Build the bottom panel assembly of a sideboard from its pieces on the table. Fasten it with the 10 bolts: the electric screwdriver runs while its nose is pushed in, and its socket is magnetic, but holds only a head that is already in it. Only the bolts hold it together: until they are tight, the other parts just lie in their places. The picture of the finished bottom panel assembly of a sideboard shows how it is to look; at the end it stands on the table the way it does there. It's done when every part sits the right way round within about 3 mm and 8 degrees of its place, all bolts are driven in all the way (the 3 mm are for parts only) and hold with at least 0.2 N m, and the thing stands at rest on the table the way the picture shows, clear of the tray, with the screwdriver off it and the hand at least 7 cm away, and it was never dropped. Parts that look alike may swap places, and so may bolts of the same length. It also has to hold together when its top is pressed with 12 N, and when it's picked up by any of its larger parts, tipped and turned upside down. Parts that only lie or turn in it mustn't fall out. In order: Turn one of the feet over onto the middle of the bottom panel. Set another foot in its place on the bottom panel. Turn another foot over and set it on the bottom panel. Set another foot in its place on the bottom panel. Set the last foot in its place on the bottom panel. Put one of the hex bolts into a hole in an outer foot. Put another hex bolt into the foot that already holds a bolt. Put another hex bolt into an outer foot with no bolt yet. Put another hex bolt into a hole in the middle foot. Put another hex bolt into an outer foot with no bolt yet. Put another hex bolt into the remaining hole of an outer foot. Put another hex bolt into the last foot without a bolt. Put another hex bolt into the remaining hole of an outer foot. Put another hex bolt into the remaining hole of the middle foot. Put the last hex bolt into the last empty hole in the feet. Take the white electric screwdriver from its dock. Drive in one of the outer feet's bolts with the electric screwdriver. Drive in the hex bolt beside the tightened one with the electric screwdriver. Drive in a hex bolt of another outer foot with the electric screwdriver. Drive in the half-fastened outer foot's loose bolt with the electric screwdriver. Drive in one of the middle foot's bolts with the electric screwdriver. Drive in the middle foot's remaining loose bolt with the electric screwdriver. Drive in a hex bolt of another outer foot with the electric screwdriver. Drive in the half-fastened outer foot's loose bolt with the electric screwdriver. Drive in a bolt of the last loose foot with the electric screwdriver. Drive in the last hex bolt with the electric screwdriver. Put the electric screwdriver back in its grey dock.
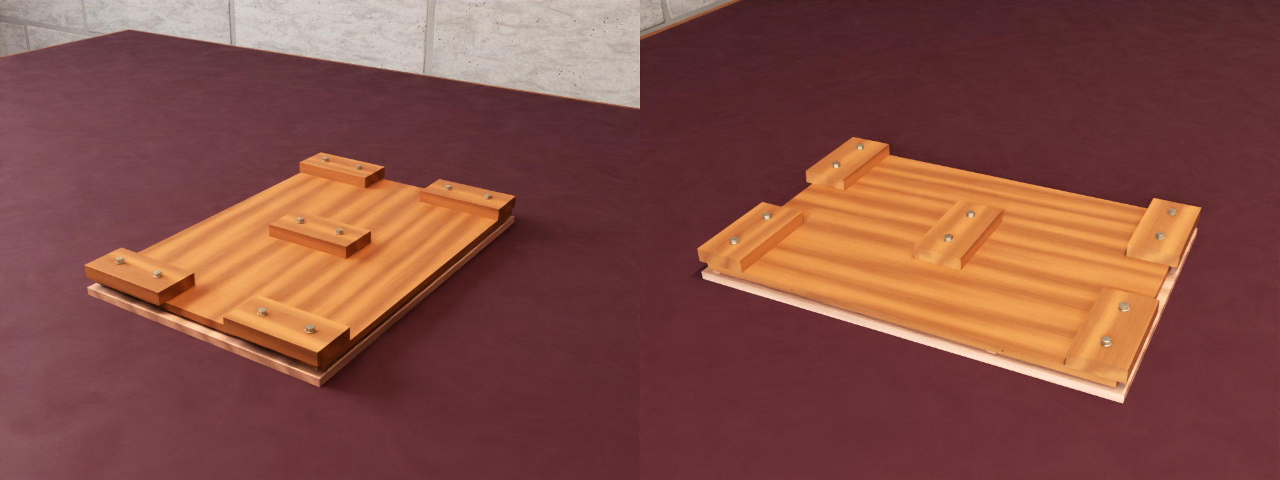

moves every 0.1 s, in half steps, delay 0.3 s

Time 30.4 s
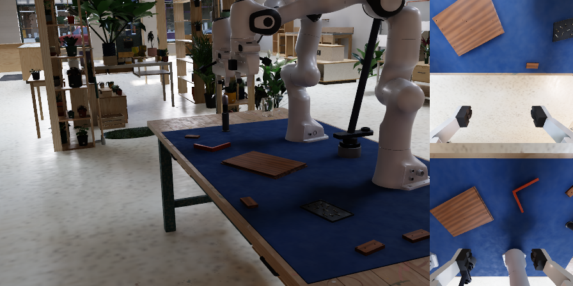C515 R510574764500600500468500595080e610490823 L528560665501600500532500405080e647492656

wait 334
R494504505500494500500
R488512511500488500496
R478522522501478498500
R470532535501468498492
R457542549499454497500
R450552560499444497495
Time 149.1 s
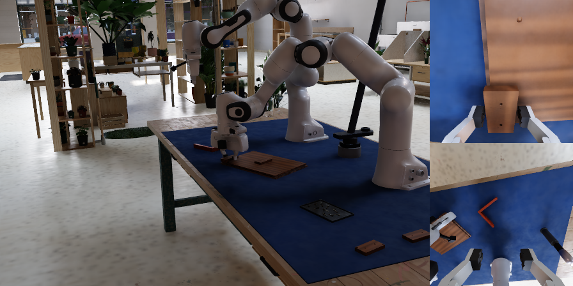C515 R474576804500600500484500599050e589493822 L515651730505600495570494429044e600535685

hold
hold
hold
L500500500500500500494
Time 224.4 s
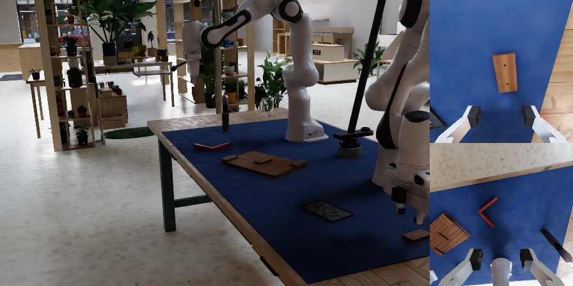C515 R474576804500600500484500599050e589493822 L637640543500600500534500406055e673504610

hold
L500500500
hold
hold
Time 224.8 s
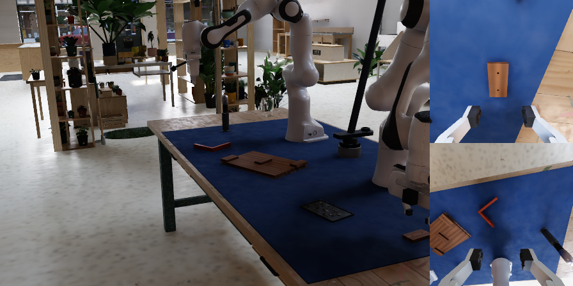C515 R474576804500600500484500599050e589493822 L641640541500600500545500410055e674504610

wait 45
L500502500
L501508503
L503516505
L504526508
L505534510
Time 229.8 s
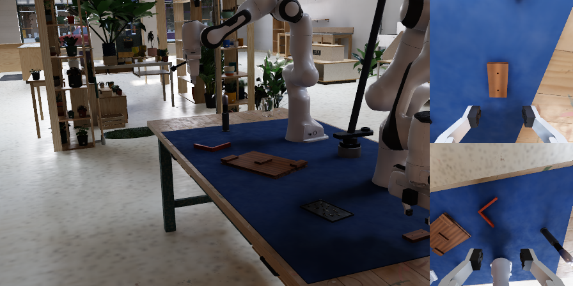C515 R474576804500600500484500599050e589493822 L641641541500600500544500410055e674504610

L505540510
L506540508e507524471
L503536505
L504528501
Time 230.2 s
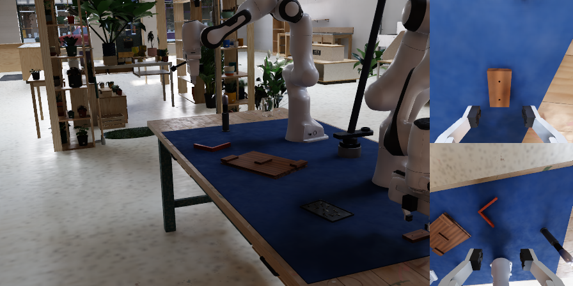C515 R474576804500600500484500599050e589493822 L642646542500600500544500410055e674506606

L500518500500502500500
L500512500
L498508499
L500506500
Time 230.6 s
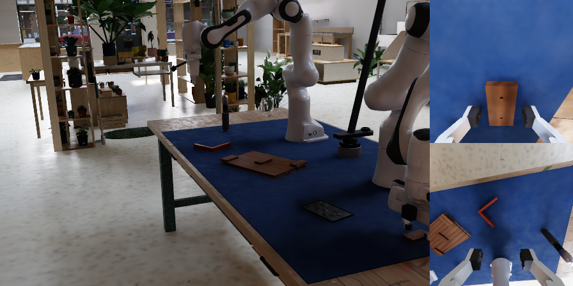C515 R474576804500600500484500599050e589493822 L643653543500600500544500410055e675511601

hold
hold
L500500500500500500494
hold
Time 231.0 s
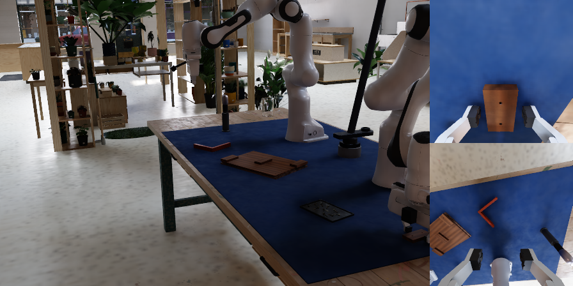C515 R474576804500600500484500599050e589493822 L642655543500600500543500410055e674512599

hold
L500500500500500500494
hold
L500500500500500500494
hold
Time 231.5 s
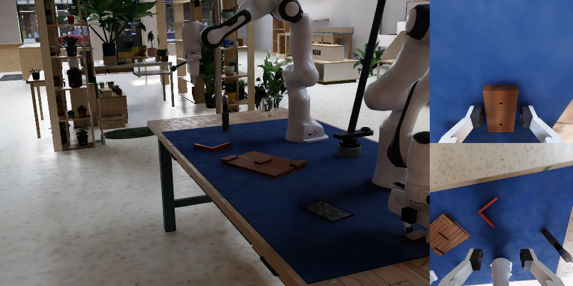C515 R474576804500600500484500599050e589493822 L642655543500600500543500410045e674512599

L500500500500500500494
hold
L500500500500500500494
hold
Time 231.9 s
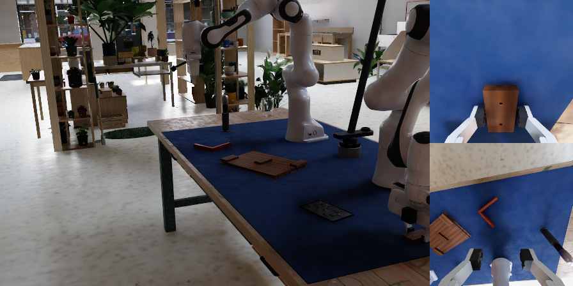C515 R474576804500600500484500599050e589493822 L642655543500600500543500410036e674512599

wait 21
L500498500
L500492500
L496486499
L487480500500506500500
L474474502500514500500
L455468503500522500500
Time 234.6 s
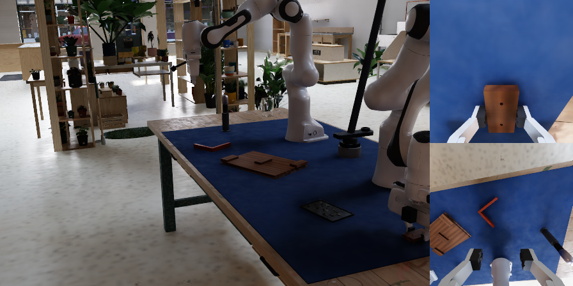C515 R474576804500600500484500599050e589493822 L642654543500600500544500410036e674512600

L436466503500528500500
L417472509501536498500
L405478514500540500500
L397482522500542500500
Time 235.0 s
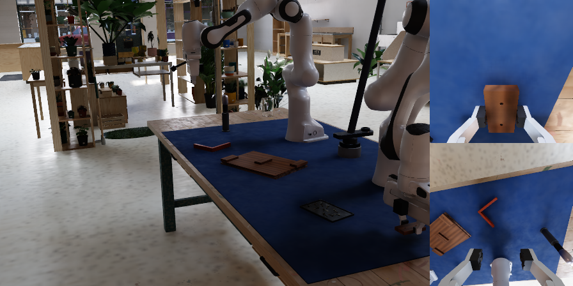C515 R474576804500600500484500599050e589493822 L635648543500600500532500405036e673509603

L397484528500540500500e475504494
L397486534500536500500
L401490540499532502500
L401494546499530502500
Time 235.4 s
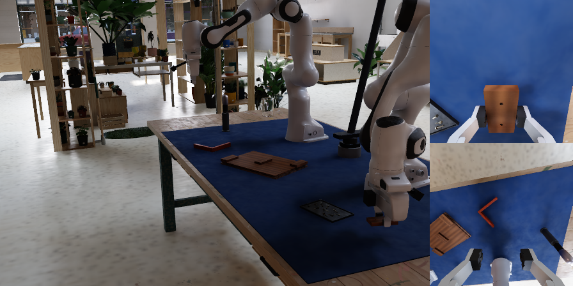C515 R474576804500600500484500599050e589493822 L615644547500600500504500400036e668508604

L404496551500530500500
L407498556500528500500
L412498560500526500500
L414498565499524502500e468510494
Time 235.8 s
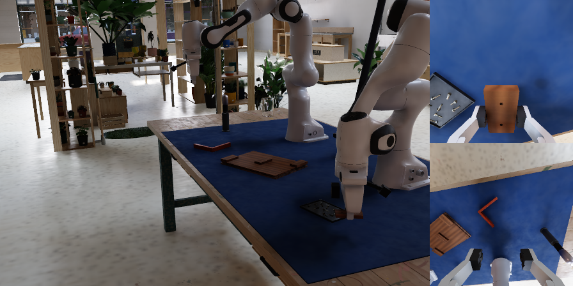C515 R474576804500600500484500599050e589493822 L594642555500600500480500402036e661509603

L417498570499524502500
L422498574500524500500
L425496579502524501500
L428496582502522501500
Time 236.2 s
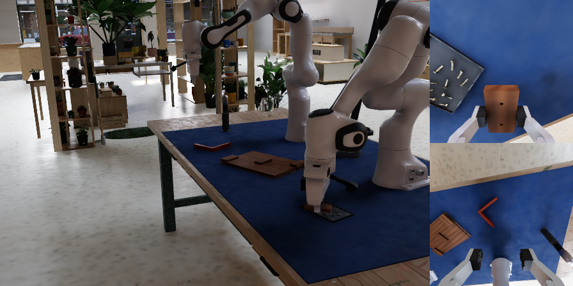C515 R474576804500600500484500599050e589493822 L576641568500600499462499408036e653510602

L431496585500522500500
L434496588500522500500
L440498590500520500500e464510507
L447498594500520500500
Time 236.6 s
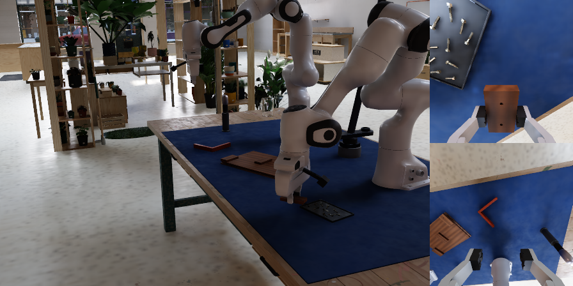C515 R474576804500600500484500599050e589493822 L560641585500600500447500415036e645512603

L450498597499522502500
L452498598499522502500
L456500599502522501500
L460498600502522501500e462512513
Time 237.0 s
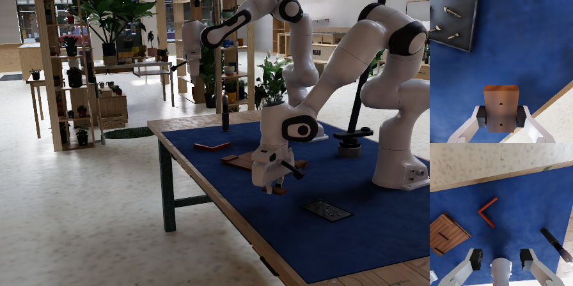C515 R474576804500600500484500599050e589493822 L547640604500600500434500425036e637514605

L465496602500522500500
L469496604500522500500
L473496605500522500500
L477496606500522500500e466512521
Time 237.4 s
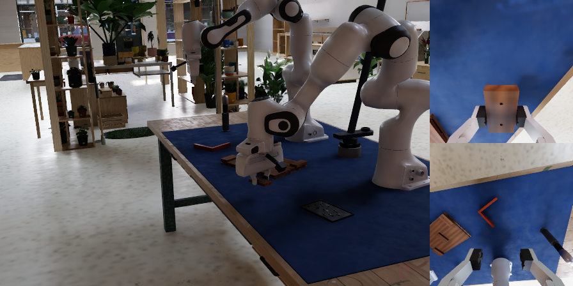C515 R474576804500600500484500599050e589493822 L538640625500600500423500436036e629515608

L482496610499524502500
L486498609500524500500
L491496608502524501500
L497496608502526501500
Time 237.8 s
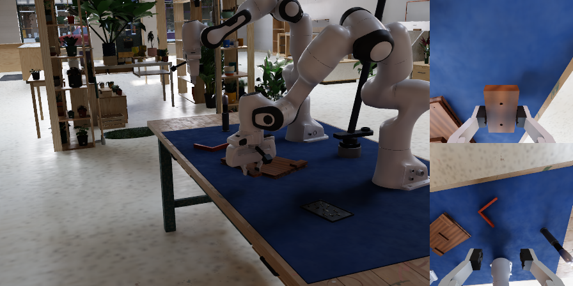C515 R474576804500600500484500599050e589493822 L533639648500600500414500450036e621517613

L501496609499528502500e468512528
L505498611500528500500
L510498608500530500500
L519498607500532500500
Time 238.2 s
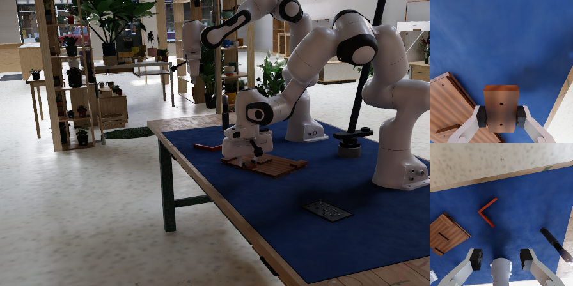C515 R474576804500600500484500599050e589493822 L531639670500600500406500467036e614519619

L525496607500536500500
L534498605500538500500
L539498603502540501500e478512531
L542500599502544501500
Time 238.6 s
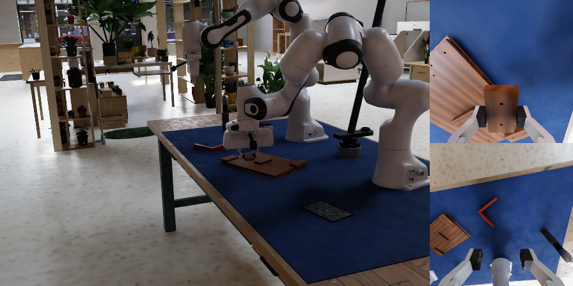C515 R474576804500600500484500599050e589493822 L534638693500600500401500489036e607522626

L545502596500548500500
L545504596500552500500
L539506594500554500500
L523510591500552500500
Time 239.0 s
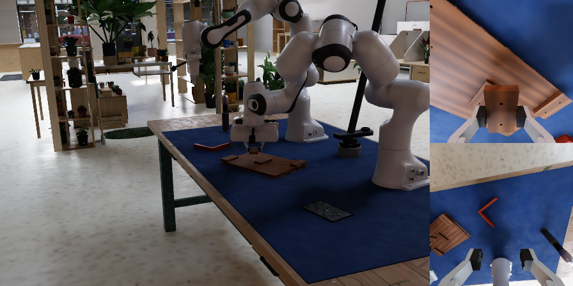C515 R474576804500600500484500599050e589493822 L542638715500600500402500521036e603524633

L510508587500546500500e468540540
L497508575499538502500
L489506560501528503500
L487504540502518501500
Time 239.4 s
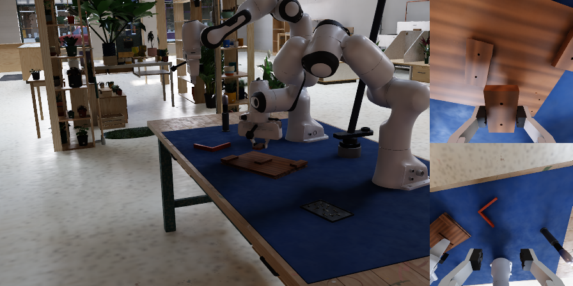C515 R474576804500600500484500599050e589493822 L548640734501600500417501556036e597529642

L489502522502510501500
hold
L499500504
hold
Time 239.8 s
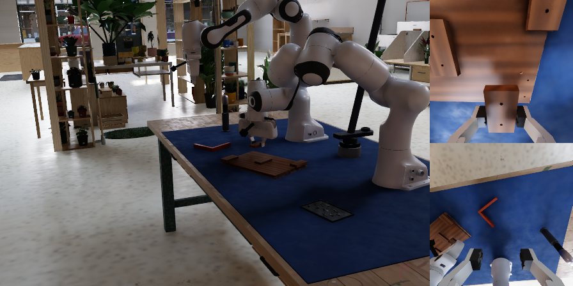C515 R474576804500600500484500599050e589493822 L547641746501600500430500571036e592536650

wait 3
L500500500498500499500
hold
L500500500
hold
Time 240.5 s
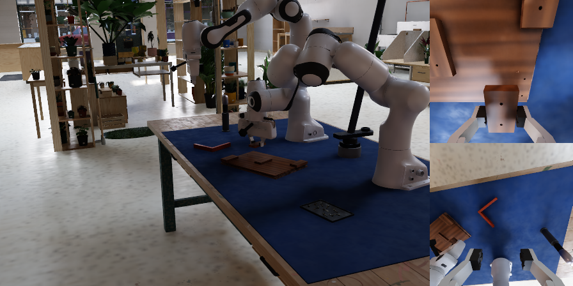C515 R474576804500600500484500599050e589493822 L546641746500600501430499572036e592536650

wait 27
L494502505
L488506511
L479514521
L469520530499500502500
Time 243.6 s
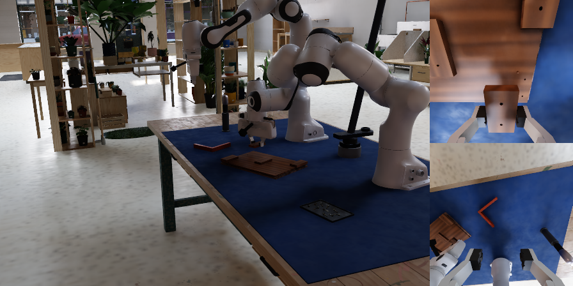C515 R474576804500600500484500599050e589493822 L546641746500600500430500572036e592536651

L470526528
L476526524
L485526514
L494526506
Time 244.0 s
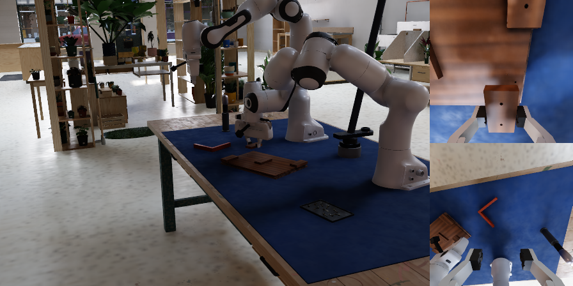C515 R474576804500600500484500599050e589493822 L542644750501600500430501572036e590541655

L498520499
L503514499
L502508501
hold
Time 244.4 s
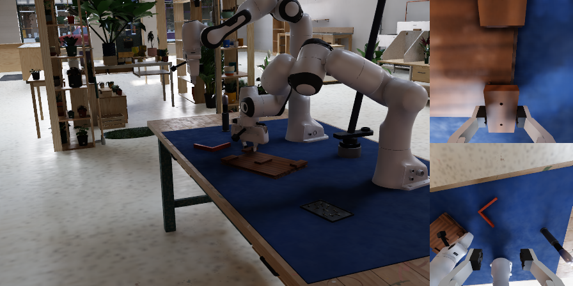C515 R474576804500600500484500599050e589493822 L538649754500600499430500572036e588546659

L500502500
hold
hold
hold
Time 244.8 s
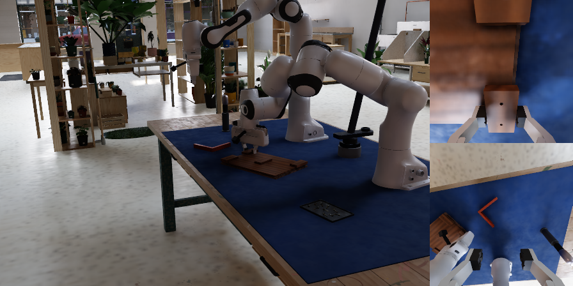C515 R474576804500600500484500599050e589493822 L539651754500600500430500572036e588547660

hold
hold
hold
hold
L500500500500500500515
L500500500500500500514
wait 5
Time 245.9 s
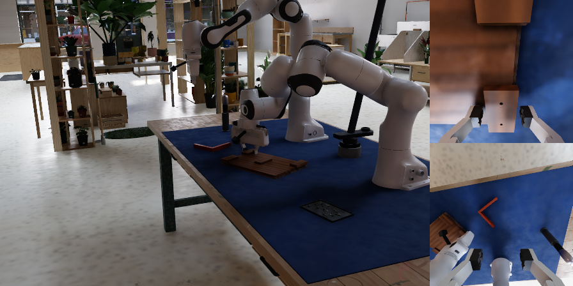C515 R474576804500600500484500599050e589493822 L539651754500600499430500572050e588547660

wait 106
L500496500
L500492500
L501484498499502502500
L505478491
L512472481502506501500e507478473
L521470467502508501500
L533472450501514503504
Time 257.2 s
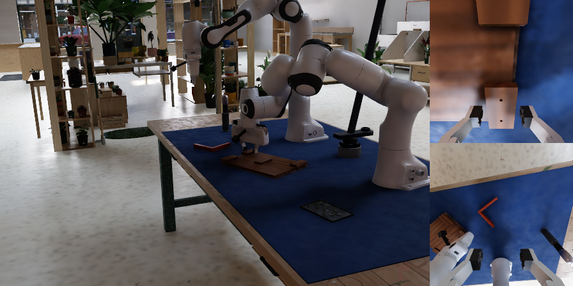C515 R474576804500600500484500599050e589493822 L539650753499600499431500572050e588546659

L540474435501520504500
L534480420499524504500e528456431
L518482416499526504500
L499484411499528504500
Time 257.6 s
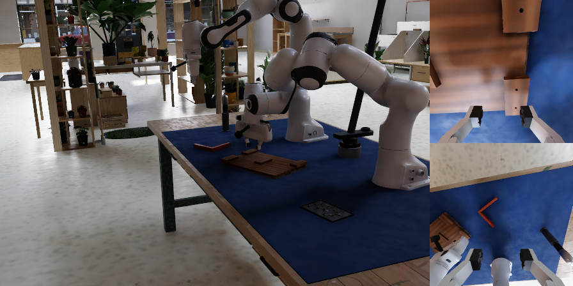C515 R474576804500600500484500599050e589493822 L543643747497600501435498576050e591538652

L479486407496528505500
L466490403494524505500
L456494402495518503500
L456496402495514503500e522496450
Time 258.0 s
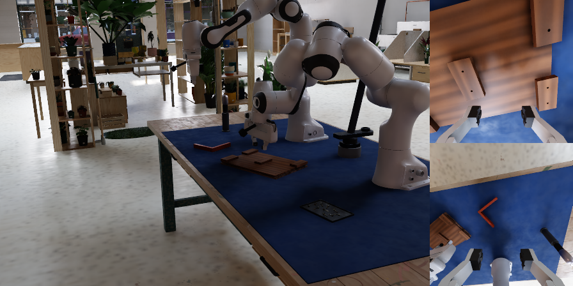C515 R474576804500600500484500599050e589493822 L547639730493600501451495587054e598530638

L462500402494510500500
L469500400494506500504
L474500397496504501500
L483498396
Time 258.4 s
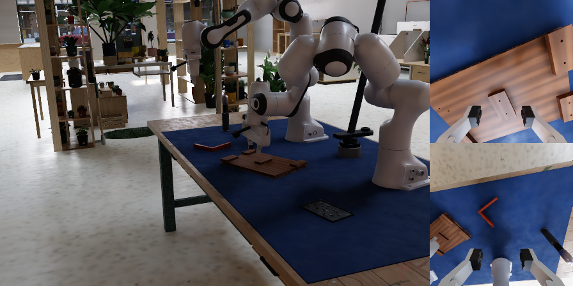C515 R474576804500600500484500599050e589493822 L539638710489599499465497594054e603526628

L490498394496500499497e537490455
L496498394
L500500393
L504500394498500499500
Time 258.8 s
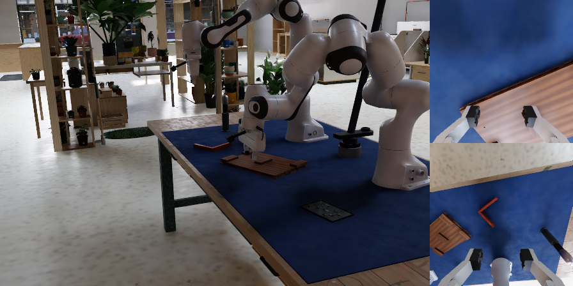C515 R474576804500600500484500599050e589493822 L534637688489599497469500595058e609524619

L507500393496498499500
L509498394e544490466
L513498393
L519500393498498499500
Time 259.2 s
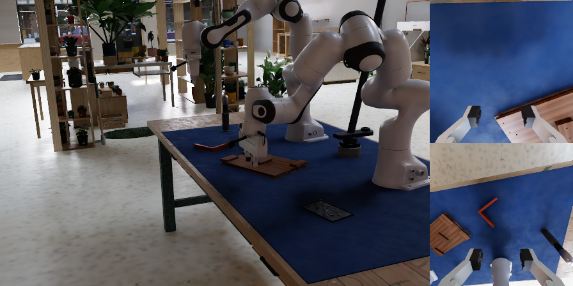C515 R474576804500600500484500599050e589493822 L534637666489599495469501595055e618522611

L523500396498498499500
L526500397499496497500e548492475
L528500398
L534500400499496497500
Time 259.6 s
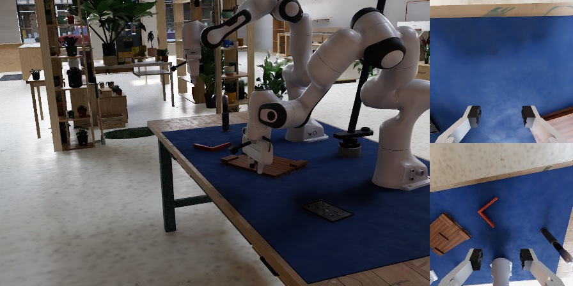C515 R474576804500600500484500599050e589493822 L537637643490599494468503595055e628519604

L538500401
L544500403e554494483
L548500402498496499500
L551500405
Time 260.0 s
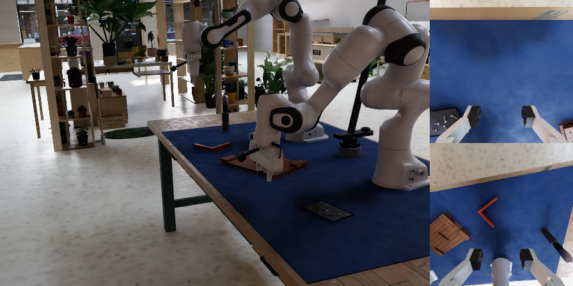C515 R474576804500600500484500599050e589493822 L543637622491599493466504594055e638518600

L553498406501496498500
L559500407501496498500e555496492
L561498413499496497500
L565500420498496499500
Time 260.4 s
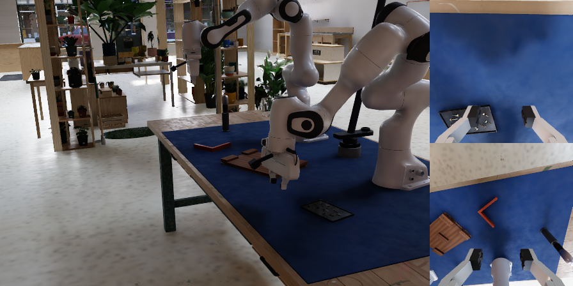C515 R474576804500600500484500599050e589493822 L553637602491599492465504594055e649516597

L569500421498496499500
L573500422501494498500e554496502
L574498425
L581500429501494498500
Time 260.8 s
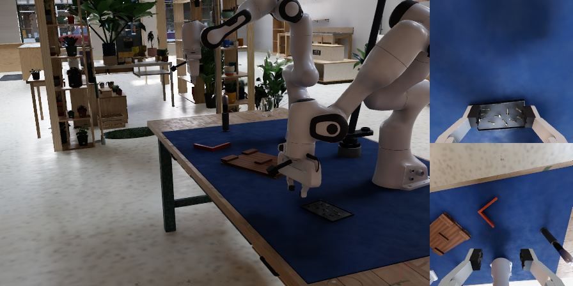C515 R474576804500600500484500599050e589493822 L566636583492599492463505593055e660514597

L584500432
L587500437499494497500
L590500442501494498500
L592500448501494498500e551496518
